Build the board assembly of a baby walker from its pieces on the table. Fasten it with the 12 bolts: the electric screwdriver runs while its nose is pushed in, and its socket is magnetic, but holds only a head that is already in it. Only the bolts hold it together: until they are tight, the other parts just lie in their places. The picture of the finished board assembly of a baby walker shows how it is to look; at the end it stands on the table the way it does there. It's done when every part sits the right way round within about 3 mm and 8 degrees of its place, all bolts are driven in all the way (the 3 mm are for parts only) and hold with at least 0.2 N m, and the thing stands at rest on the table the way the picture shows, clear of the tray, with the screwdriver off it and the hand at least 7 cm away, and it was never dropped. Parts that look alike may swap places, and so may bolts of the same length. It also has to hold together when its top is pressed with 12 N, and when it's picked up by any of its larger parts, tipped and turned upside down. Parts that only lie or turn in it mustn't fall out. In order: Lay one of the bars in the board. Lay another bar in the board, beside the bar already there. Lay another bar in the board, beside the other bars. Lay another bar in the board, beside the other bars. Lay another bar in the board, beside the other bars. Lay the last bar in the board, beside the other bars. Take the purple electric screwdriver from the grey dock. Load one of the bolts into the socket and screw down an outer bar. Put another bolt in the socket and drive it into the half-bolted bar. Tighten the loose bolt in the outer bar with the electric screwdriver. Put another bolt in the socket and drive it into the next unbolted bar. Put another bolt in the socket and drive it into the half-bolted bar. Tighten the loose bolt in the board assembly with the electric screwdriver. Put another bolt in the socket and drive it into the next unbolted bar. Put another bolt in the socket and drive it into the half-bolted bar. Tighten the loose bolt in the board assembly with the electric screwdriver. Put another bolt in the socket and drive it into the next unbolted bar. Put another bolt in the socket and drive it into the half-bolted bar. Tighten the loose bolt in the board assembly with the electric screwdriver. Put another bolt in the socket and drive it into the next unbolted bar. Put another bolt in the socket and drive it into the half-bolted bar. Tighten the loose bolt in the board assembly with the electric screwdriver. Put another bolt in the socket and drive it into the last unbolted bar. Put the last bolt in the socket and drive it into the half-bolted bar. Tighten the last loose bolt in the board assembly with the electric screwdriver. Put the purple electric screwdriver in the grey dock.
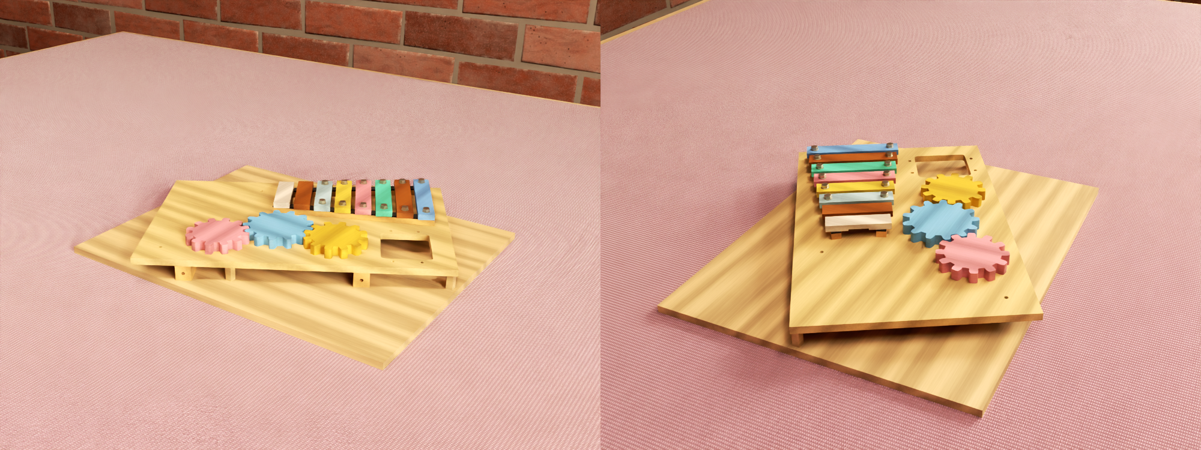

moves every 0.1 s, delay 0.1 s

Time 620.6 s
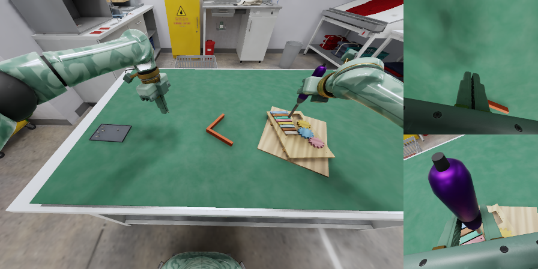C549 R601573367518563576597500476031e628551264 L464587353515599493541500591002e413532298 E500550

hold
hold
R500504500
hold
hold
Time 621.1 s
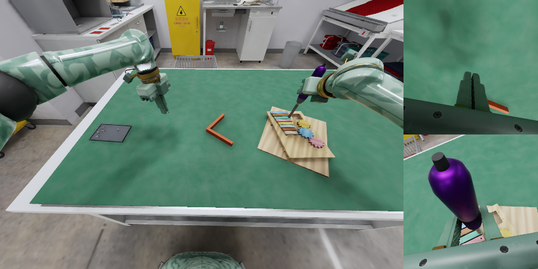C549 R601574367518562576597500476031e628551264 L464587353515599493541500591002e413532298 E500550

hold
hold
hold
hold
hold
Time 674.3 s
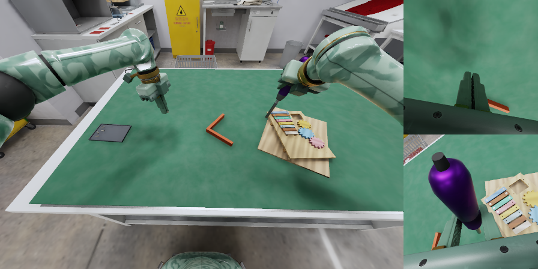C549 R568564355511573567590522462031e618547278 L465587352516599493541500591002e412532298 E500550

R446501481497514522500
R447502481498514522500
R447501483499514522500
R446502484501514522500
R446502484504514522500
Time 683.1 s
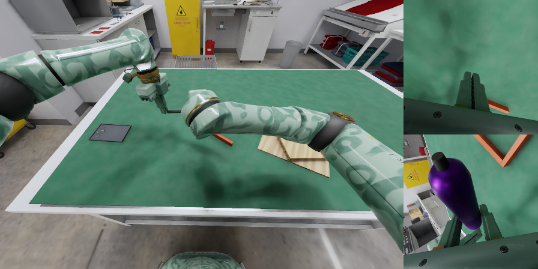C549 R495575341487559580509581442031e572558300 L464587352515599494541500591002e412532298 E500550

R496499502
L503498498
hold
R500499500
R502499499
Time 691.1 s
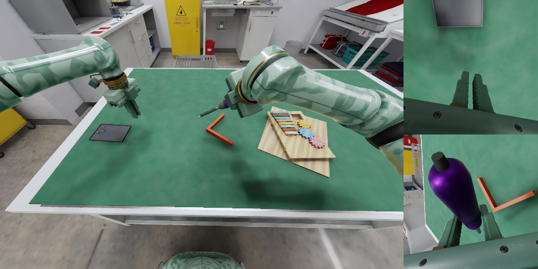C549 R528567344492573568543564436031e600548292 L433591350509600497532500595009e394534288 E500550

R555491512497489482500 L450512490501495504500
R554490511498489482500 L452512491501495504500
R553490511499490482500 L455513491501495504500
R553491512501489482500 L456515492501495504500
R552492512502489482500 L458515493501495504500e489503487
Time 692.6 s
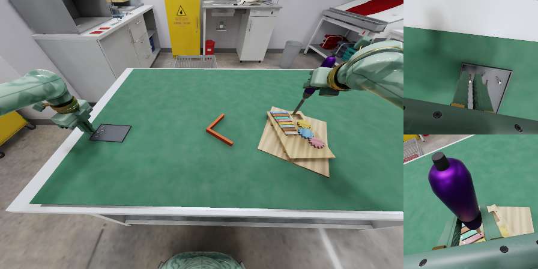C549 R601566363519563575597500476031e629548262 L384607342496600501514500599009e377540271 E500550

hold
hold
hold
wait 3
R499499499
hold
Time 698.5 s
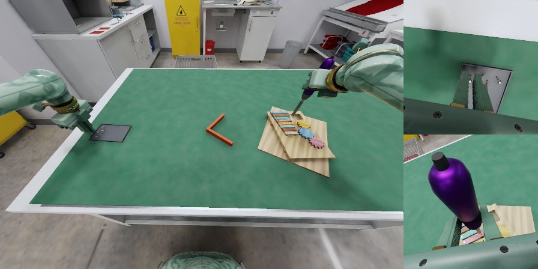C549 R600566363519563575597500476031e629548262 L384607342496600501514500599009e377540271 E500550

R502505496 L503514499500498500500
R502505497 L502514499
R501504498 L500510498
L500505499
hold
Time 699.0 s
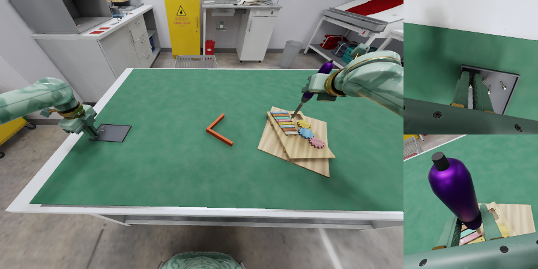C549 R601569362519563575597500476031e630549261 L385613342496600501512500599008e377542271 E500550

hold
L500502499500500500497
hold
L500502499500500500497
hold
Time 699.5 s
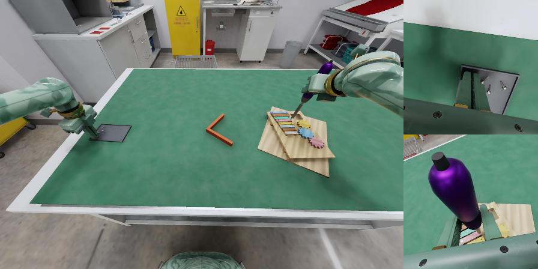C549 R601569362519563575597500476031e630549261 L385613342496600501512500599002e377542272 E500550

hold
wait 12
R499500500
R499501500
R499501500
R500499501
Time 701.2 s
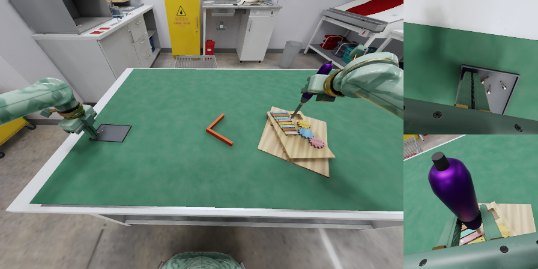C549 R601570362519563576597500476031e629549261 L385613342496600501512500599002e377542271 E500550

R499499501
R498499500
R498499498
R500499497
hold
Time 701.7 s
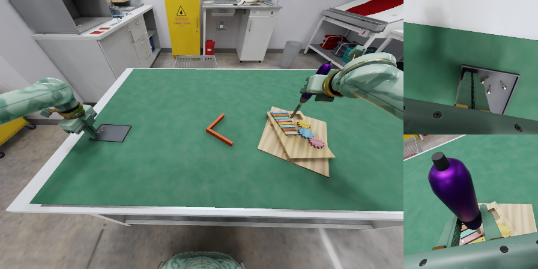C549 R600570362519563576597500476031e629549261 L385613342496600501512500599002e377542271 E500550

R501499500
R500499501
R500500501
hold
R499499499
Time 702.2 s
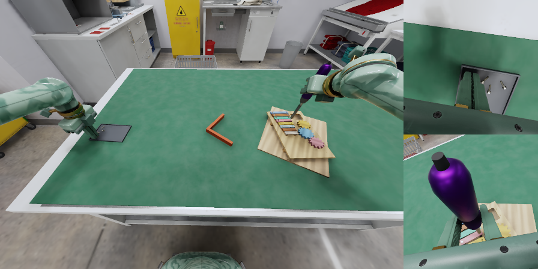C549 R601571363518563575597501476031e629549261 L385613342496600501512500599002e377542271 E500550

hold
hold
R500499499
hold
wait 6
L500501499
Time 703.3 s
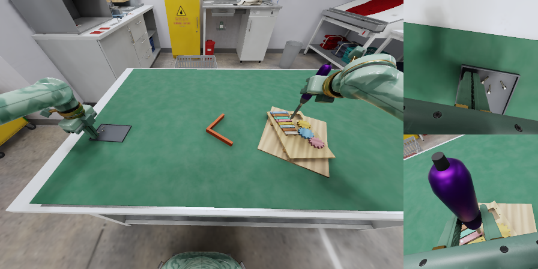C549 R601571362519563575597500476031e629549261 L385613342496600501512500599002e377542271 E500550

R499500499 L499493499
R499501498 L500480500
R500501497 L510470501500501499500
R500501497 L523466502500503498500
R501500499 L535470503500504498500
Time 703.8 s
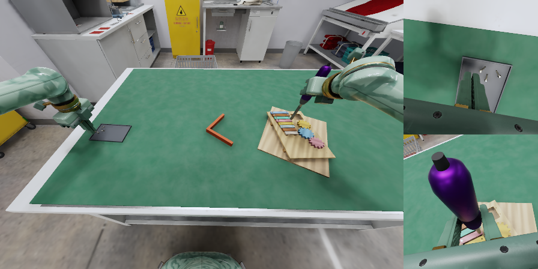C549 R601571362519563576597500476031e630550261 L388604342497600501513499599002e377539271 E500550

R501499501 L544478504499505497500
R500499501 L549485507499505496500
R498499501 L550489509499505496500
R498499499 L549491509499506496500e520492521
R499499497 L549491508499506496500
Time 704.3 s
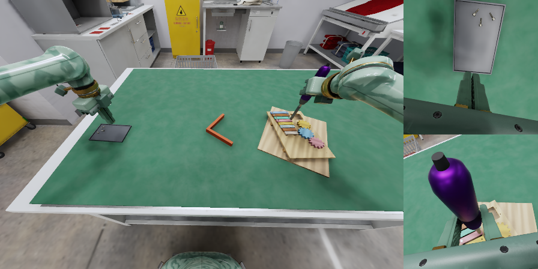C549 R600572362519563575597500476031e629550261 L416593346503600499524500597002e385534280 E500550

R501499497 L551491507499506496500
R502499498 L553492507499505496500
R501499500 L553493507499505496500
R500499502 L552493506499506496500
R499499501 L551493505499506496500
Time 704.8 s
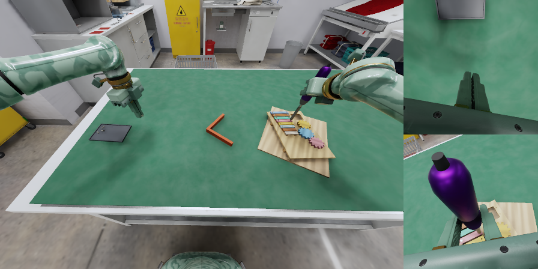C549 R601572362518563575597501476031e630550260 L442590350509600496533500594002e397532290 E500550

R499500499 L550495503499505496500
R500501498 L543496502500505497500
L532497503500504497500
R500502499 L518498503
R500503500 L506500501
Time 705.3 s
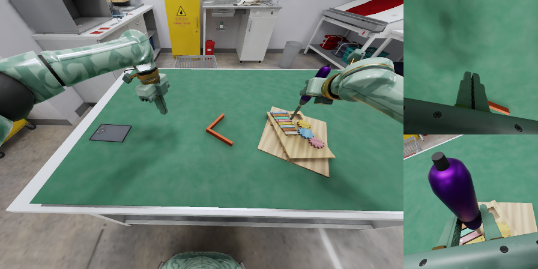C549 R601572362519563576597500476031e630550261 L465588353515599494541500591002e413532298 E500550

hold
hold
hold
hold
R500502500
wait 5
R500503500
hold
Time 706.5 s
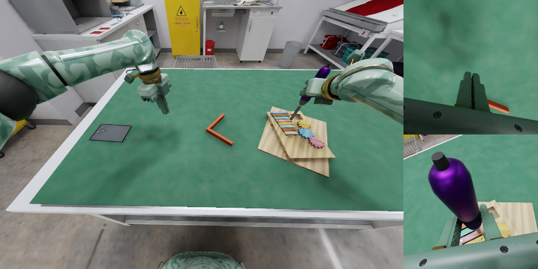C549 R601572362519563576597500476031e630550261 L465588353515599494541499591002e413532298 E500550

hold
hold
hold
hold
R500503500
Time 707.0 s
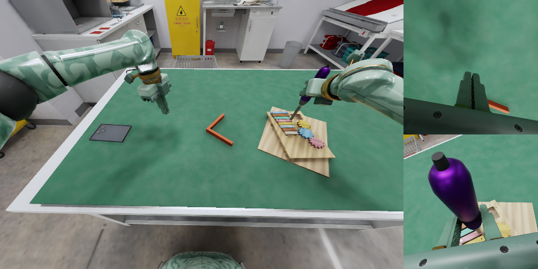C549 R601572362519563576597500476031e630550261 L465588353515599494541499591002e413532298 E500550

hold
hold
hold
hold
hold
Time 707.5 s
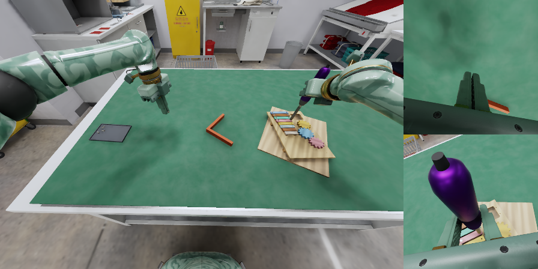C549 R601573362519563576597500476031e630550261 L465588353515599494541499591002e413532298 E500550

hold
hold
hold
hold
hold
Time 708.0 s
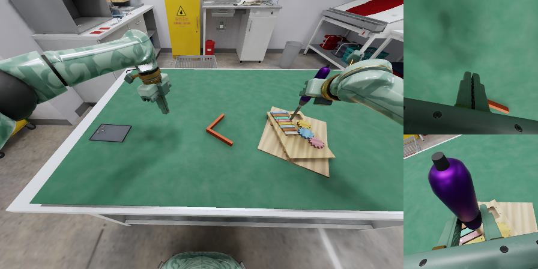C549 R601573362519563576597500476031e630550261 L465588353515599494541499591002e413532298 E500550

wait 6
R500503500
hold
hold
R501503500
hold
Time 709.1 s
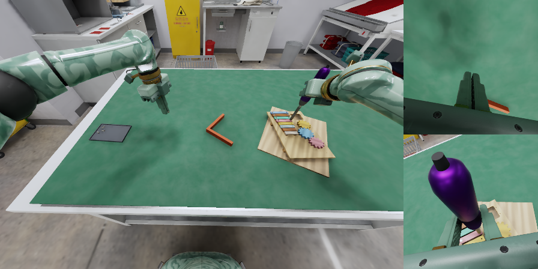C549 R601573362519563576597500476031e630550261 L465588353515599494541499591002e413532298 E500550

R500503500
hold
hold
hold
hold
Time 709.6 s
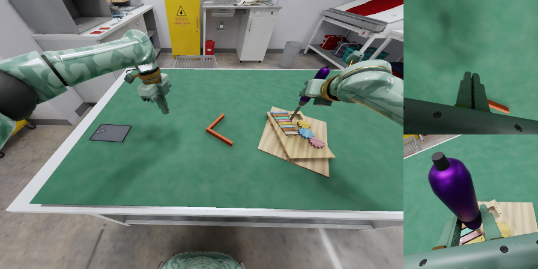C549 R601573362519563576597500476031e630550261 L465588353515599494541499591002e413532298 E500550

hold
R500503500
hold
hold
R500503500
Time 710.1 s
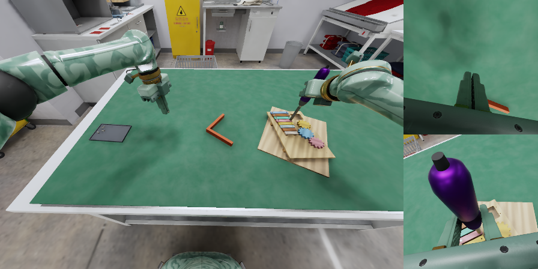C549 R601573362519563576597500476031e630550261 L465588353515599494541499591002e413532298 E500550

hold
hold
R500503499
R501503499
R501504500
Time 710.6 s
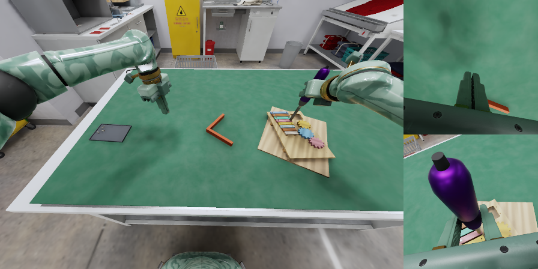C549 R601573362519562576597500476031e630550260 L465588353515599494541499591002e413532298 E500550

hold
R500503500
R499503500
hold
hold
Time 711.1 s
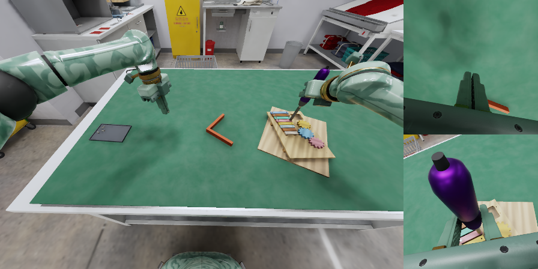C549 R601573362519562576597500476031e630550260 L465588353515599494541499591002e413532298 E500550

hold
hold
hold
hold
hold
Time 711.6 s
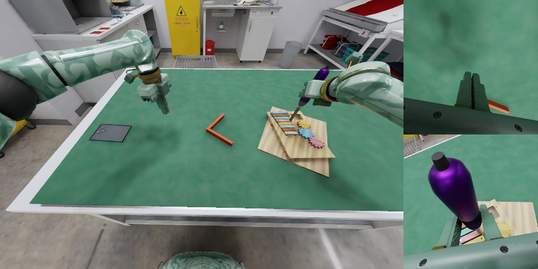C549 R601573362519562576597500476031e630550260 L465588353515599494541499591002e413532298 E500550

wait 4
R500503500499498500500
R500502501499496500500
R499494500
R498485499500499500500
R498483498
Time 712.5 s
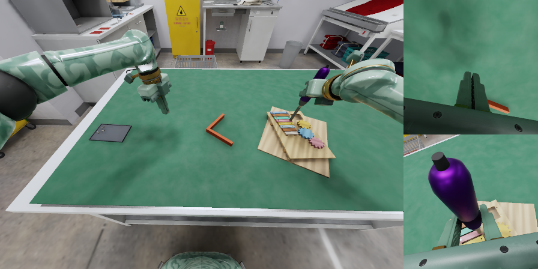C549 R600571362516563576598500479031e630549260 L465588352515599494541500591002e413532298 E500550

hold
R500497499
R500499500
hold
hold
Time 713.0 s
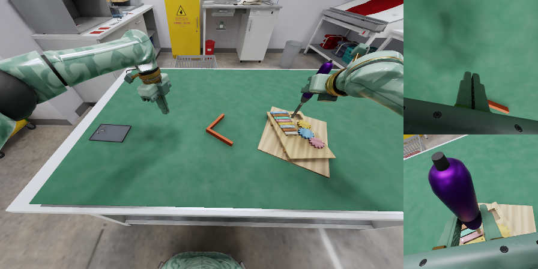C549 R600569362516563576598500479031e630549260 L465588352515599494541500591002e413532298 E500550

L500499499
hold
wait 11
R495498499
R487498498500501500500
R478499498500502500500
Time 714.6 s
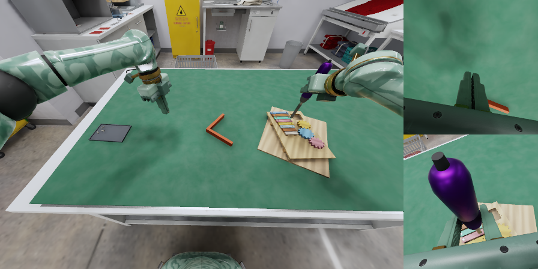C549 R597569361516563576598500479031e629549262 L465588352515599494541500591002e413532298 E500550

R473499498500502500500
R475501498500502500500
R483504499
R490504500
R496502499
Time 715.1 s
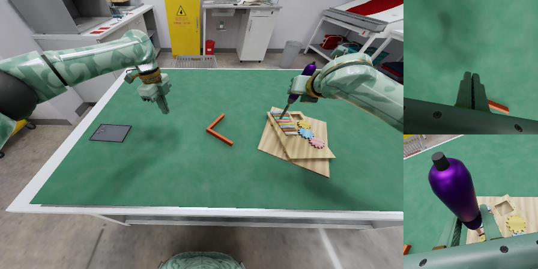C549 R587571361518563575597500476031e625552268 L465588352515599494541500591002e413532298 E500550

hold
hold
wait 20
R500499499
R500500499
R500501499
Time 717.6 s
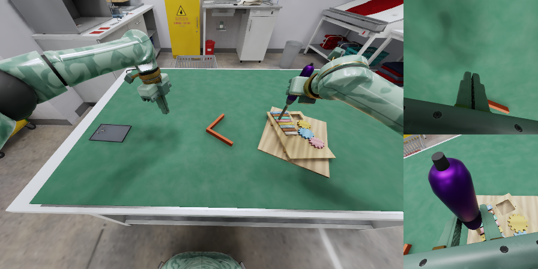C549 R587571361518563575597500476031e625552268 L465588352515599494541500591002e413532298 E500550

R500500498
R500499499
R501498501
R500498501
R498497500
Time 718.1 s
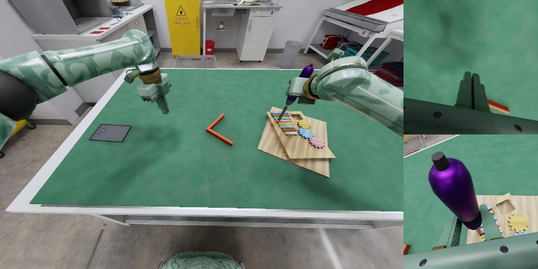C549 R587572361518563575597500476031e625552268 L465588352515599494541500591002e413532298 E500550

hold
R500498497
R501499497
R502499498
R502498500
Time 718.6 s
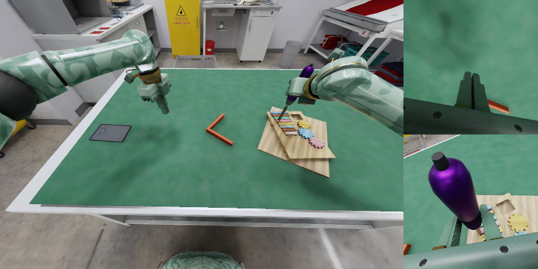C549 R587572361518563575597500476031e625552268 L465588352515599494541500591002e413532298 E500550

R500498502
R498499501
R498499498
R499499497
R499500498
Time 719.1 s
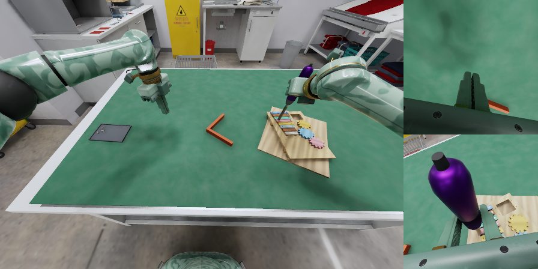C549 R587572361518563575597500476031e625552268 L465588352515599494541500591002e413532298 E500550

R499501499
R500502499
R501503499
hold
R500503499
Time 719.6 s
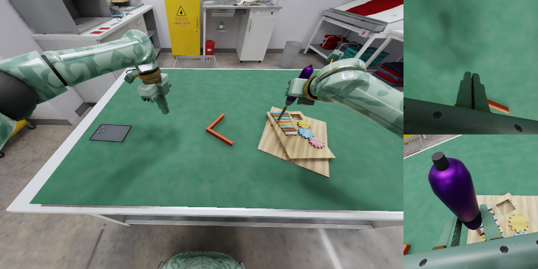C549 R587572361518563576597500476031e625552268 L465588353515599494541499591002e413532298 E500550

R500504500
hold
R501504500
hold
hold
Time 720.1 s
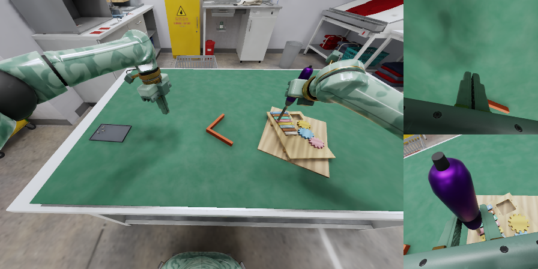C549 R587573361518563576597500476031e625553268 L465588353515599494541500591002e413532298 E500550

hold
hold
hold
hold
hold
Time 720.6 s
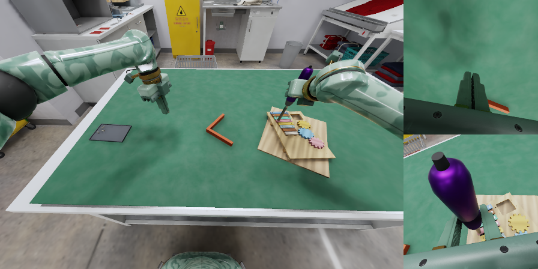C549 R587573361518563576597500476031e625553268 L465588353515599494541499591002e413532298 E500550

hold
hold
R500503499
hold
R501504500
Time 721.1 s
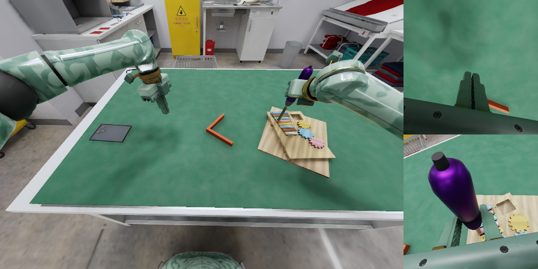C549 R587573361518563576597500476031e625553268 L465588353515599494541499591002e413532298 E500550

hold
hold
R500504499
hold
hold
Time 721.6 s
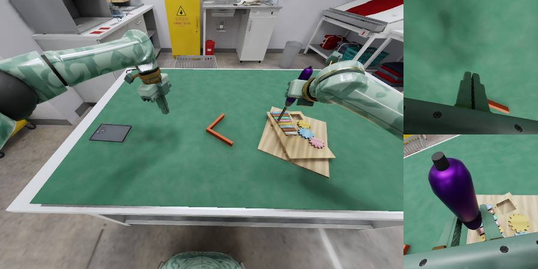C549 R587573361518562576597500476031e625553268 L465588353515599494541499591002e413532298 E500550

R499503500
hold
R500504499
R500504499
hold
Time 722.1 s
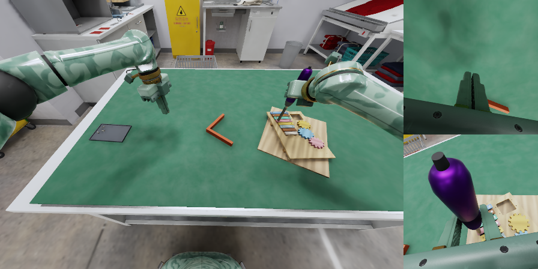C549 R587573361518562576597500476031e625553268 L465588353515599494541499591002e413532298 E500550

R500504500
hold
hold
hold
hold
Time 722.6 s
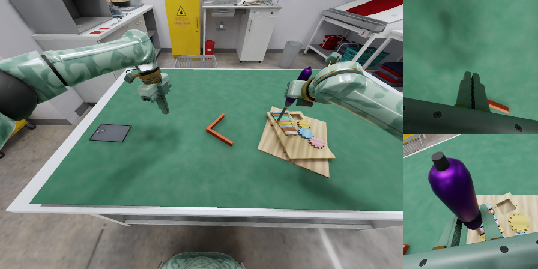C549 R587574361518562576597500476031e625553268 L465588353515599494541499591002e413532298 E500550

hold
hold
hold
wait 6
R500503500
R501501501499497500500
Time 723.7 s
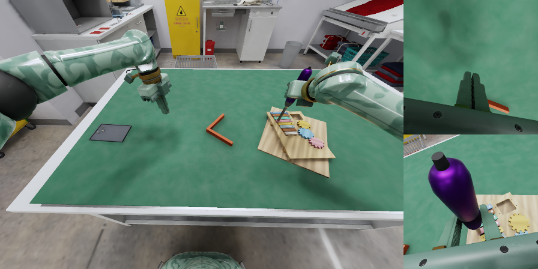C549 R587574361518562576597500476031e625553268 L465588353515599494541499591002e413532298 E500550

R501495501499496500500
R501485501
R500481500
R499487498
hold
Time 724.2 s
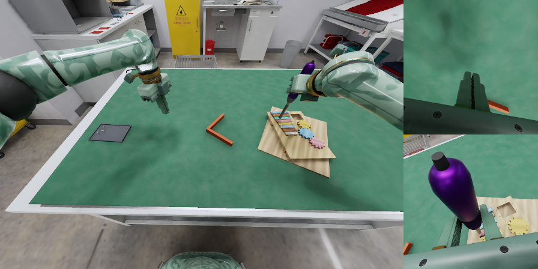C549 R587568362516563576598500480031e625551268 L465588352515599494541500591002e413532298 E500550

hold
hold
hold
hold
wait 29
R494492497500502502500
